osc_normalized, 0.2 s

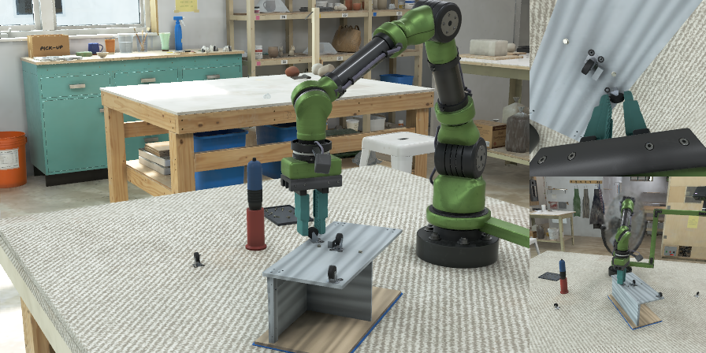R 412 76 150, 0 0 -100, 99 -16 0, 21. Camera 1087 1149 540, -46 -85 -23, -88 48 -2

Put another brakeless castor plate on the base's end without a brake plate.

[0.000, 0.000, 0.000, 0.000, 0.000, 0.000, 0.73]
